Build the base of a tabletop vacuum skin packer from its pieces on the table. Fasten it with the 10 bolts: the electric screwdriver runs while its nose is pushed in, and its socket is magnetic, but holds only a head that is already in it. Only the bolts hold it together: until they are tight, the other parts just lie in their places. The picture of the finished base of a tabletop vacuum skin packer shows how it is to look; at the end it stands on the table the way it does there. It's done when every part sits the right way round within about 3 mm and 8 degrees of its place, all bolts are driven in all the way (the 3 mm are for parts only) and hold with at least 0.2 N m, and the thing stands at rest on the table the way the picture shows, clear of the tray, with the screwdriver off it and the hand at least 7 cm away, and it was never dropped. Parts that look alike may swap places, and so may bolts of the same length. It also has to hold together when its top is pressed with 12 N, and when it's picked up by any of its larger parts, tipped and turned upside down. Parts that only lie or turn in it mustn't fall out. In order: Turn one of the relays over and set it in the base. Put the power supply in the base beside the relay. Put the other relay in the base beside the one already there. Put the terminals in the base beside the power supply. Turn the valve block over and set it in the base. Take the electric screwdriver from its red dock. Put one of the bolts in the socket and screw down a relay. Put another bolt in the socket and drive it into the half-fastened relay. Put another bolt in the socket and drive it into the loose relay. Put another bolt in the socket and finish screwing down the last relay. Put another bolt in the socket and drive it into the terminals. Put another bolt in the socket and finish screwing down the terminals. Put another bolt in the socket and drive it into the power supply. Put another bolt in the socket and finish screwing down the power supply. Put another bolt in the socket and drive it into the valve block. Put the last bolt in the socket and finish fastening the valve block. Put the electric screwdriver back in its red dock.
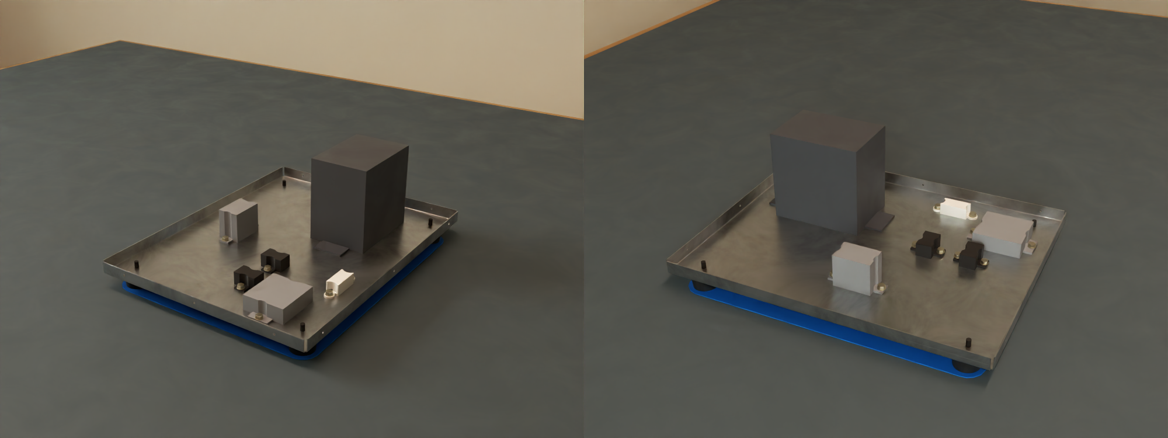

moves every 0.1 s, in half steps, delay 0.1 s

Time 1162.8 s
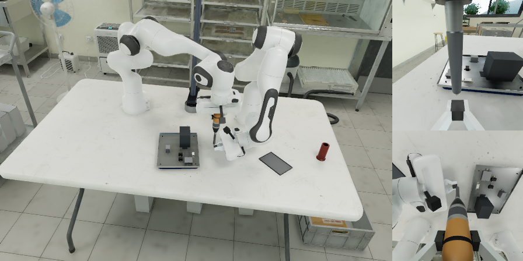C537 R533699545496599517401498488035e440629608 L533747545404522485485500599000e597622587

R500468498
R500482500
hold
R500498500
hold
hold
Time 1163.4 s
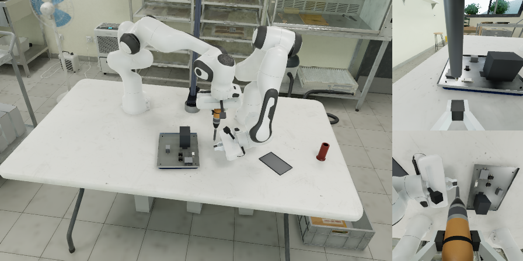C537 R533695545496599517401498488035e440629609 L533747545404522485485500599000e597622587

hold
hold
hold
hold
hold
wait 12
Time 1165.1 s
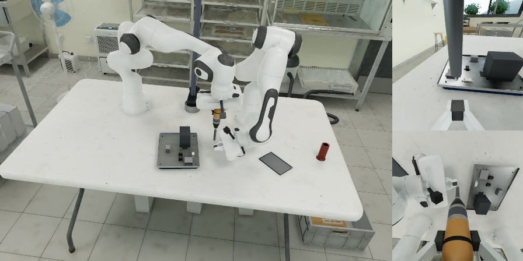C537 R533695545496599517401498488035e440629608 L533747545404522485485500599000e597622587

hold
hold
hold
hold
hold
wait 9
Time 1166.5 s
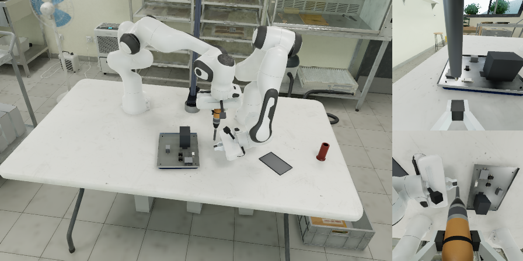C537 R533695545496599517401498488035e440629608 L533747545404522485485500599000e597622587

hold
hold
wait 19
R500496500 L504500501500500500514
R500494500 L508498500500500500513
R496488501 L520496502
